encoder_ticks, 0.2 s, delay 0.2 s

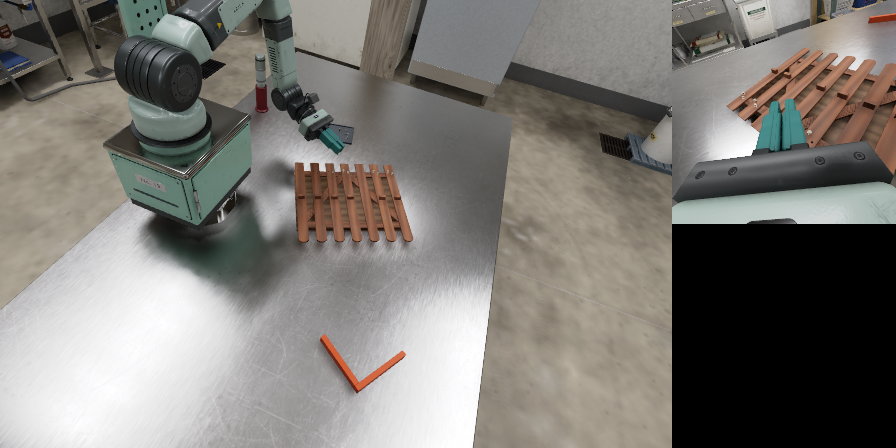R joints -87 68 -10 111 -77 63 -4, 283 298 95, 91 -29 -31, -30 -95 0, 6. Camera 527 -560 773, -16 64 -75, 92 37 12
1059,2821,1936,3307,1168,2770,2002,6

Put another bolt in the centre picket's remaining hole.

1047,2926,1949,3236,1258,2845,2030,0
